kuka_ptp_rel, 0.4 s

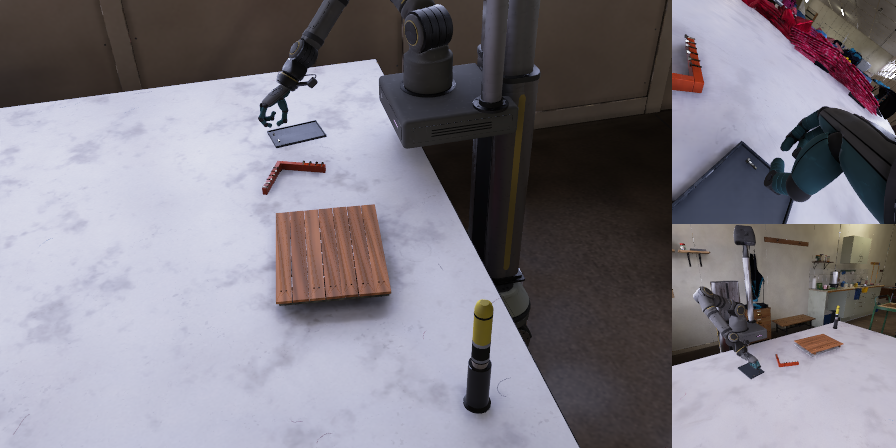R joints 73 57 52 118 33 2 -88, 482 -63 801, 6 23 -97, 96 25 12, 5, tips 15 26 91, 15 52 92, 6 36 62. Torso joints 534. Base. Camera 570 1776 1802, -10 -80 -59, -98 18 -6

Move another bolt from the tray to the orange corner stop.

PTP_REL {A1 1.95, A2 7.91, A3 2.14, A4 2.34, A5 -2.19, A6 -10.17, A7 -0.72}
GRIP(4.8)
